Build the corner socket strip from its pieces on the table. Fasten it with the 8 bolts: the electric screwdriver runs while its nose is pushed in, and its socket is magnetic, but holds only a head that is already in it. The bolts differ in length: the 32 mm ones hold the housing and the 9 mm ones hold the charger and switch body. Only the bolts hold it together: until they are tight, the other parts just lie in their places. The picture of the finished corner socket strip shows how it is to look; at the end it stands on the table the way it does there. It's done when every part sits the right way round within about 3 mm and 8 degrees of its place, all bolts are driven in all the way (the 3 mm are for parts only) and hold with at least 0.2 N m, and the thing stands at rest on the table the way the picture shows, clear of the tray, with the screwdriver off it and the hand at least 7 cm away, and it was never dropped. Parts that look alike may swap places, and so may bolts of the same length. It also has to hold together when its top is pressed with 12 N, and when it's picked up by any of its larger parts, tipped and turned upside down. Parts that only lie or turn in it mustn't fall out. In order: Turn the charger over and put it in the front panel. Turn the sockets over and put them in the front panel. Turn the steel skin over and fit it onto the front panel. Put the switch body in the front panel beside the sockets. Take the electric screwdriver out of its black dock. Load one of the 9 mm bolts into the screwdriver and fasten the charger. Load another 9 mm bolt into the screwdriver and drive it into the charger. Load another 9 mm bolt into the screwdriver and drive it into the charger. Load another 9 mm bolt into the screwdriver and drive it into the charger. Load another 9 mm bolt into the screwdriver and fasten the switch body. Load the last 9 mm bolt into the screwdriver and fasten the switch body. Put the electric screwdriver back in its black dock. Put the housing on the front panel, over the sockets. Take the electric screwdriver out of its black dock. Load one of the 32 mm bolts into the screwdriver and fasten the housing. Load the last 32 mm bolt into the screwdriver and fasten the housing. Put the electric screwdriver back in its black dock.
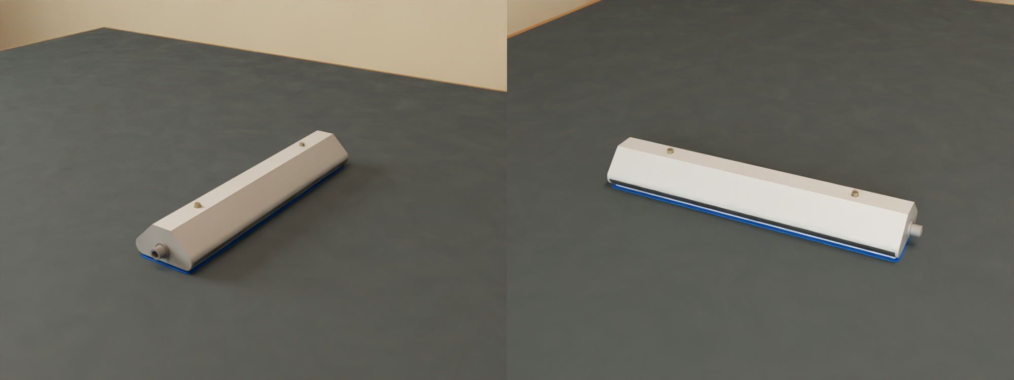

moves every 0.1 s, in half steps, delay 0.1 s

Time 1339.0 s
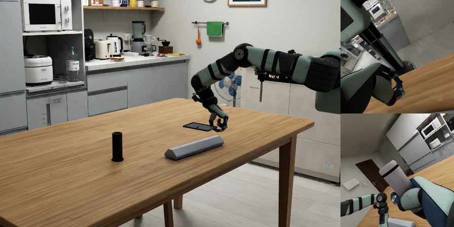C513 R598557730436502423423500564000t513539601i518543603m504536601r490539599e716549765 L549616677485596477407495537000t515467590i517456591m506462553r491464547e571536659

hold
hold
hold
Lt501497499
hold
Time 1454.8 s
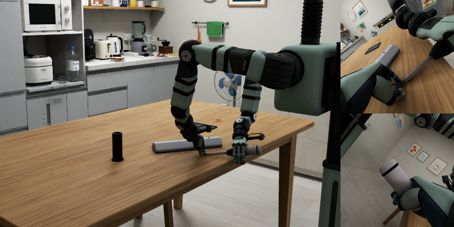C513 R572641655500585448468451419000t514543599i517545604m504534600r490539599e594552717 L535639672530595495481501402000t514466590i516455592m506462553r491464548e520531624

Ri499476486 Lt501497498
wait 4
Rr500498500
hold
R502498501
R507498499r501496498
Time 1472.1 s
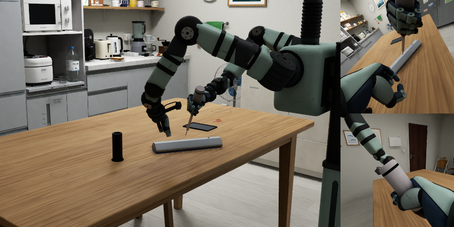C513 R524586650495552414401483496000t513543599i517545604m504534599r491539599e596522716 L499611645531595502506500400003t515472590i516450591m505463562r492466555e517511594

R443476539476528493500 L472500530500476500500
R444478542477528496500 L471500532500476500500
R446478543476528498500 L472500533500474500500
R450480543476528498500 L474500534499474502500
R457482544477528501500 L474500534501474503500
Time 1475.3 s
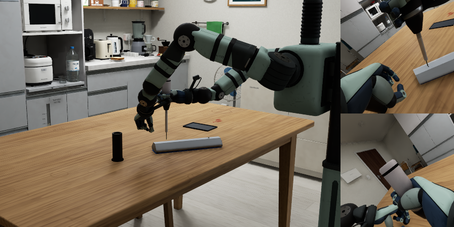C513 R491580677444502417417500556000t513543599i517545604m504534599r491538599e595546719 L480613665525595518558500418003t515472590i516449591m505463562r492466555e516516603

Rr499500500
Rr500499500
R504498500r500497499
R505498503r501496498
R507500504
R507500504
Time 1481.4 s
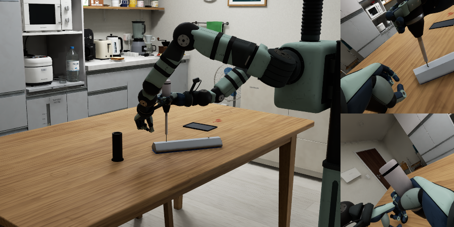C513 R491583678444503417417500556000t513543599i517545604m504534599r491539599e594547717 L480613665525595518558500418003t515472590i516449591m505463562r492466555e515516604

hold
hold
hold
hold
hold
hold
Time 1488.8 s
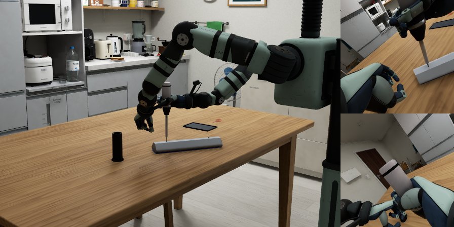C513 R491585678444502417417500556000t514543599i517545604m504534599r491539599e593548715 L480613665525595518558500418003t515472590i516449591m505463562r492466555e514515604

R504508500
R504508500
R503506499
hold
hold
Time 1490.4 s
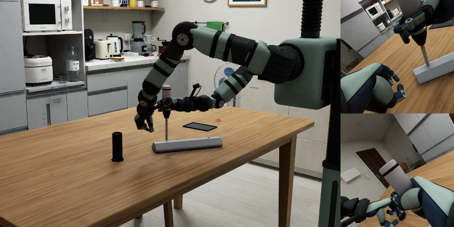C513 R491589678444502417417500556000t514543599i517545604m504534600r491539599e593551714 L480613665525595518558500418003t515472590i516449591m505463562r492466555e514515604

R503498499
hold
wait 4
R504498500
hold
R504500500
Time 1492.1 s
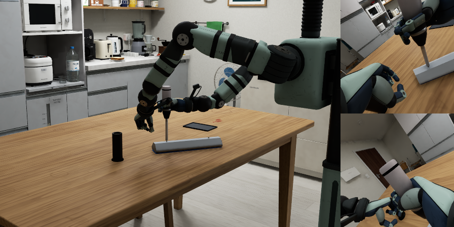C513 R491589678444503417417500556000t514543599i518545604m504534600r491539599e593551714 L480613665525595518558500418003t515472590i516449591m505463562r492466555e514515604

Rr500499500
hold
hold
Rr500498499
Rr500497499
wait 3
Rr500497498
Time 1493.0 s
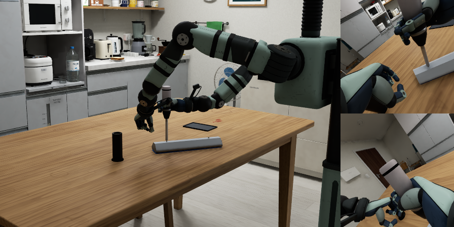C513 R491590678444503417417500556000t514543599i518545604m504534600r491539600e592551713 L480613665525595518558500418003t515472590i516449591m505463562r492466555e514515604

hold
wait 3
R504502500
R504504500
hold
R503504499
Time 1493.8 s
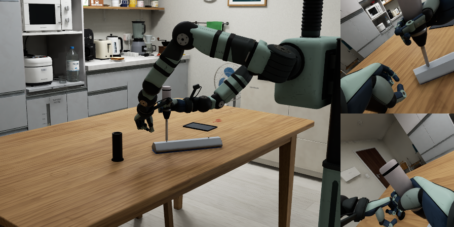C513 R491590678444503417417500556000t514543599i518545604m504534600r490538599e592551713 L480613665525595518558500418003t515472590i516449591m505463562r492466555e514515604

hold
R503504499
R504504500
hold
R504506500t505524484
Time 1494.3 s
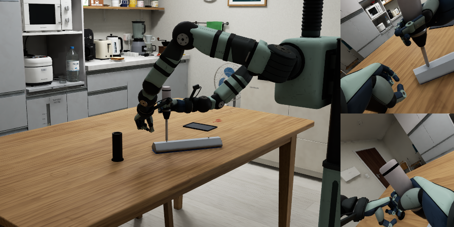C513 R491590678444503417417500556000t514543599i518545604m504534600r490538599e592551713 L480613665525595518558500418003t515472590i516449591m505463562r492466555e514515604

hold
Rr501498500
hold
hold
R503506499r500499499
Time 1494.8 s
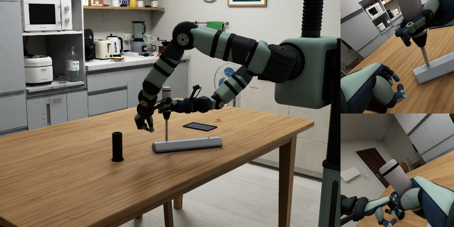C513 R491590678444503417417500556000t514543599i518545604m504534600r491538599e592552713 L480613665525595518558500418003t515472590i516449591m505463562r492466555e514515604

hold
hold
Rr500499500
hold
R504506500
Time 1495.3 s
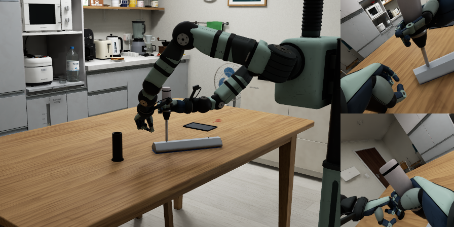C513 R491591678444503417417500556000t514543599i518545604m504534600r491539599e592552713 L480613665525595518558500418003t515472590i516449591m505463562r492466555e514515604

Rr500497499
hold
hold
Rr501496498
hold
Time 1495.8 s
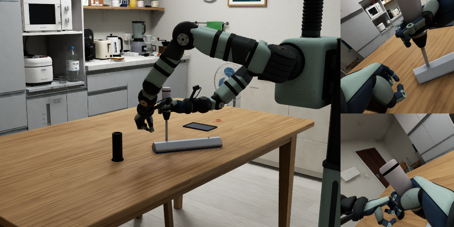C513 R491591678444503417417500556000t514543599i518545604m504534600r490538599e592552713 L480613665525595518558500418003t515472590i516449591m505463562r492466555e514515604

Rr501497499
Rm500500501r500499500
R505506498
hold
Rr501497499
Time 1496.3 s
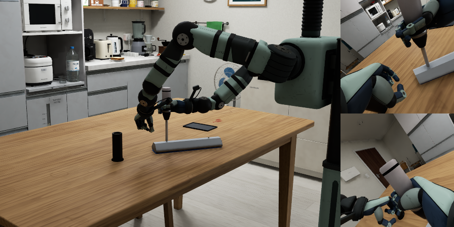C513 R491591678444503417417500556000t514543599i518545604m504533600r490538599e592552713 L480613665525595518558500418003t515472590i516449591m505463562r492466555e514515604

hold
R503506499m500501500
Rr500499499
hold
Rt505524485
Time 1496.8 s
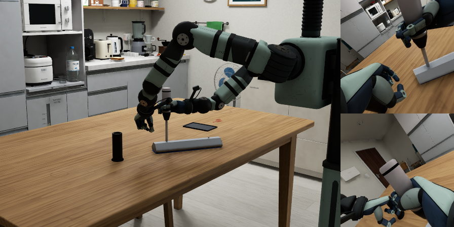C513 R491591678444503417417500556000t514543599i518545604m504534599r491538600e592553713 L480613665525595518558500418003t515472590i516449591m505463562r492466555e514515604

R504506500
hold
hold
hold
hold
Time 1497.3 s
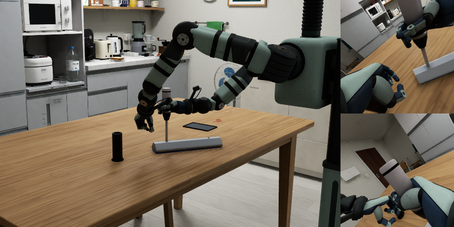C513 R491591678444503417417500556000t513543599i518545604m504534599r491539599e592553713 L480613665525595518558500418003t515472590i516449591m505463562r492466555e514515604

hold
Re490502485
hold
hold
hold
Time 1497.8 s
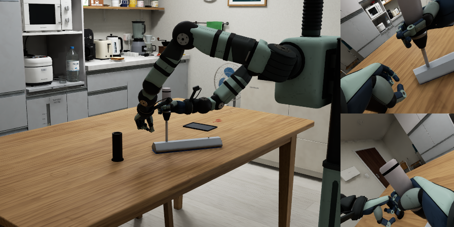C513 R491592678444503417417500556000t513543599i518545604m504534599r491539599e591551711 L480613665525595518558500418003t515472590i516449591m505463562r492466555e514515604

hold
R504506500
hold
hold
hold
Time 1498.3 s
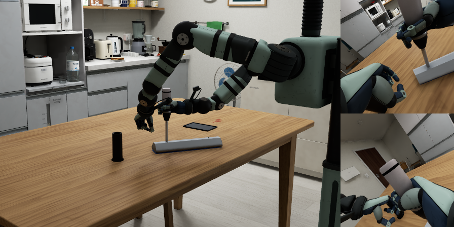C513 R491592678444503417417500556000t513543599i518545604m504534599r491539599e591552711 L480613665525595518558500418003t515472590i516449591m505463562r492466555e514515604

hold
hold
hold
hold
hold
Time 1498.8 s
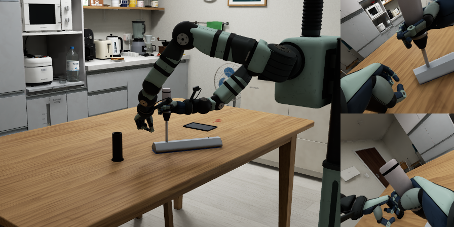C513 R491592678444503417417500556000t513543599i518545604m504534599r491539599e591552711 L480613665525595518558500418003t515472590i516449591m505463562r492466555e514515604

hold
hold
hold
hold
Rm500501501
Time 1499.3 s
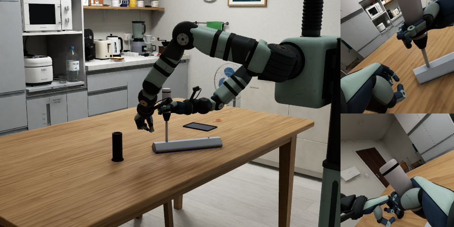C513 R491592678444503417417500556000t513543599i518545604m504534599r491539599e591552711 L480613665525595518558500418003t515472590i516449591m505463562r492466555e514515604

hold
R503506499
hold
hold
R504504500
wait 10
R504498500
R504494500
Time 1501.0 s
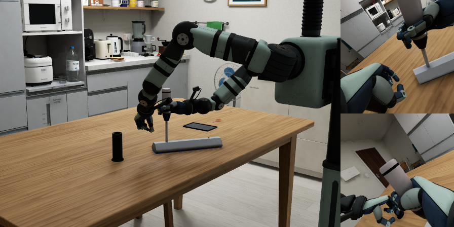C513 R491592678444503417417500556000t513543599i518545604m504534599r491539599e591552711 L480613665525595518558500418003t515472590i516449591m505463562r492466555e514515604

R504492500
R503488499
R503486499
R504482500
R504482500
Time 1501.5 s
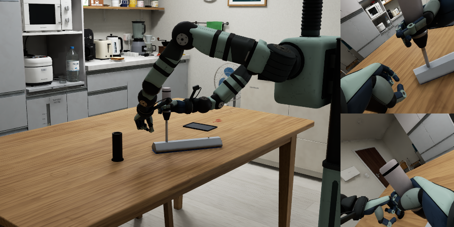C513 R491591678444503417417501556000t513543599i518545604m504534599r491539599e591550712 L480613666525595518558500418003t515472590i516449591m505463562r492466555e514515604

R505488498
hold
hold
hold
hold
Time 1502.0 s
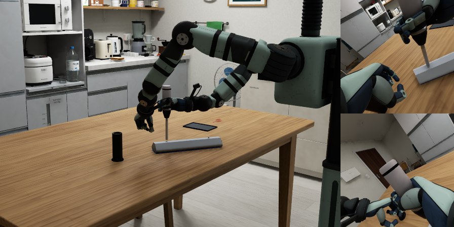C513 R491589678444502417417500556000t513543599i518545604m504534599r491539599e591549712 L480613665525595518558500418003t515472590i516449591m505463562r492466555e514515604

hold
hold
hold
hold
Rr500498499
hold
hold
hold
hold
hold
hold
hold
hold
hold
hold
hold
Rm500501502
hold
Rt506524484
hold
Rm500502501
hold
hold
hold
hold
Rm500501501
hold
hold
hold
hold
hold
hold
hold
hold
hold
hold
hold
hold
hold
hold
hold
hold
hold
hold
hold
hold
hold
hold
hold
hold
hold
Rt505524485
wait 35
Rt506524484
hold
hold
hold
hold
hold
hold
hold
hold
hold
hold
R503486499 L503492499
R503470499 L503484499
R504448500 L504474500
R507432499 L504468500
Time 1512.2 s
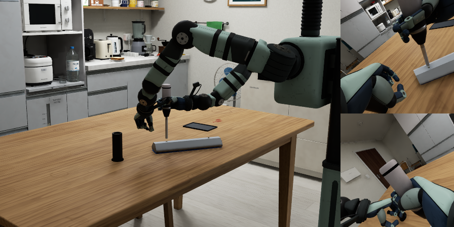C513 R491586678444502417417500556000t513543599i518545604m504534599r491539599e591546713 L480612665525595518558500418003t515472590i516449591m505463562r492466555e515514604

R507416499e503430511 L503462499
R504408500 L504460497e508476498
R504408500e508428507 L503460499
R505426498 L505466498498500499500
R503432502 L502466501
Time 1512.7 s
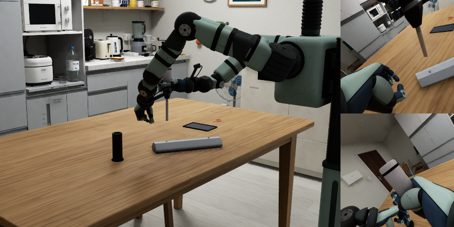C513 R491567678444502417417501556000t513543599i518545604m504534599r491539599e593528717 L480603665525595518558500418003t515472590i516449591m505463562r492467555e517507603

R503452502 L504478500
R502468501 L504484500
R503484499
hold
hold
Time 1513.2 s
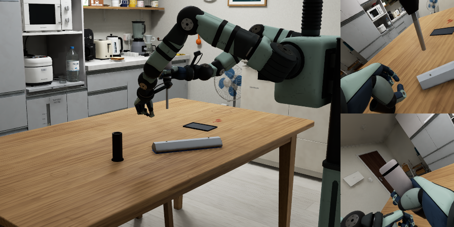C513 R491556678444502417417501556000t513543599i518545604m504534599r491539599e595520717 L480598665526595517558499418003t515472590i516449591m505463562r492466555e518503602

L503498499
hold
B502504500
B506513500
B511525500
B515536500
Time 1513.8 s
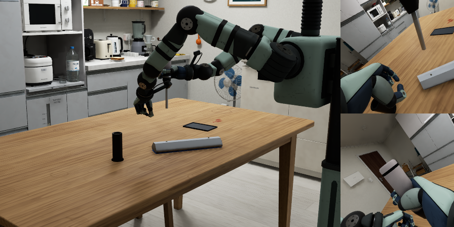C513 R490555678444502417417500556000t513543599i518545604m504534599r491539599e593520716 L479598665525595517558499418003t515472590i516449591m505463562r492466555e516503601

B519545500
B523552500
B525557500
B525559500
B525558500
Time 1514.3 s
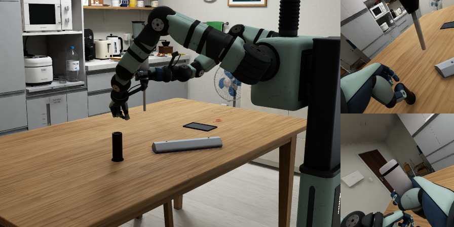C513 R466556665444502417417501556000t513543599i518545604m504534599r491539599e569520704 L454598652526595517558499418003t515472590i516449591m505463562r492466555e492504589

B523554500
B521547500
B517539500
B513529500
B507518500
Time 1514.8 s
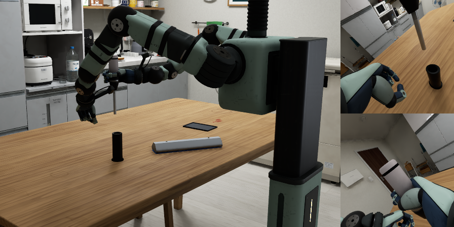C513 R441556652444502417417501556000t513543599i518545604m504534599r491539599e544519690 L430598639526595518558499418003t515472590i516449591m505463562r492466555e467503575

hold
hold
hold
hold
Rt505524485
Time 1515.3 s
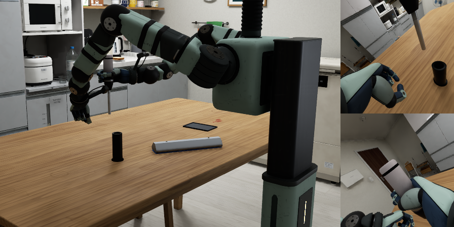C513 R436555649444502417417500556000t513543599i518545604m504534599r491539599e540519688 L425598636525595517558500418003t515472590i516449591m505463562r492466555e463503573

hold
hold
hold
hold
hold
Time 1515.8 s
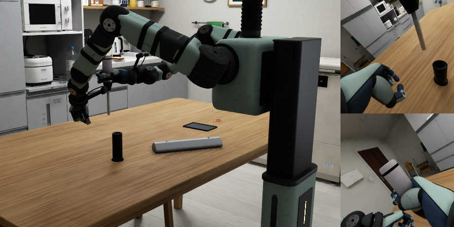C513 R435556649444502417417501556000t513543599i518545604m504534599r491539599e539520688 L424598636526595518558499418003t515472590i516449591m505463562r492467555e462503573

hold
hold
hold
hold
hold
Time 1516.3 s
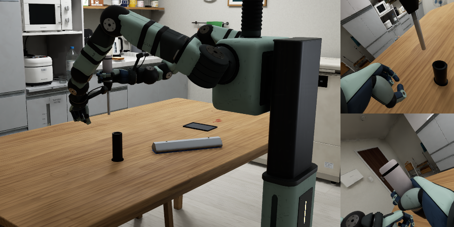C513 R435556649444502417417501556000t513543599i518545604m504534599r491539599e539520688 L424598636526595518558499418003t515472590i516449591m505463562r492467555e462503573

R514488496500502500500 L504488497
R526482494502504501500 L503480495
R533496494502508501500 L504480481501496498500
R534524492502510501500 L505490466505494496500
R527546492502510501500 L502500460505492496500
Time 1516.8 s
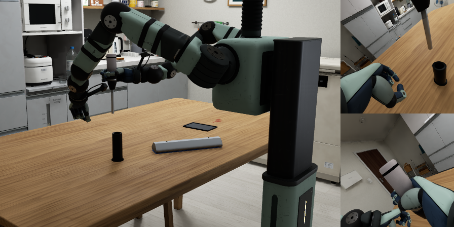C513 R440555648440502420420500560000t513543599i518545604m504534599r491539599e541517689 L424595634526595519559499419003t515472590i516449591m505463562r492466555e463501571

R517554494502508501500r500499500 L502512460505492496500
R511548497502506501500 L502512469505492496500
R509536500 L505510475503494495500
R507518499500502500500r500497499 L506504485
hold
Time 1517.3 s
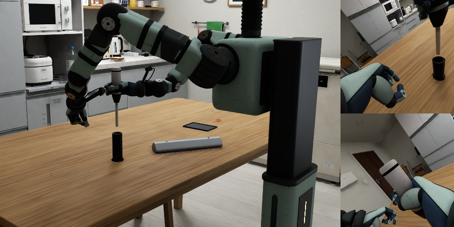C513 R443567647436502423423499564000t513543599i518545604m504534599r490539600e539525689 L424598625529593524564500423003t515472590i516449591m505463562r492466555e462502563

hold
Rr501496499
hold
hold
Rr500497499
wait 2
Rr501495498
Rr501495497
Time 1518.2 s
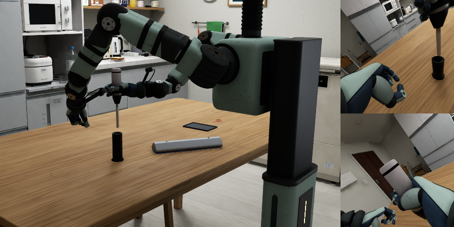C513 R443568647436502424424499564000t513543599i517545604m504534599r490538600e539526689 L425598625529593524564500423003t515472590i516449591m505463562r492466555e461502563

hold
Rr501496498
Ri499475485
R504498500
R504502500r500498499
R502506501
R502508501
R503508499r501496498
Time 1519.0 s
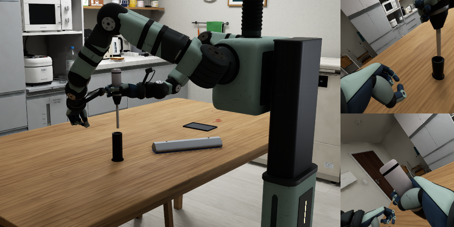C513 R443568647435502424424499565000t513543599i517545604m504534599r490537599e539527689 L425598625529593524564500423003t515472590i516449591m505463562r492466555e462502563

R503508499502500501500
R503506499
R503506502r501497499
R504508500r501498499
R504508500
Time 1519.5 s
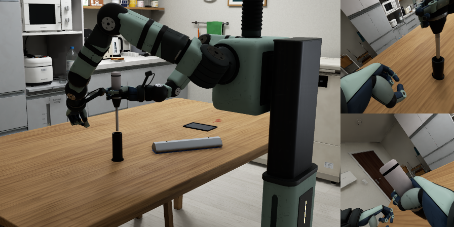C513 R442571647435501424424499564000t513543599i517545604m504534599r490537599e538529689 L425598625529593524564500423003t515472590i516449591m505463562r492467555e461502563

R503506499r500499500
R502506501r500501500
R503508499
R504508500i499476485r500498499
R504508500r500498499
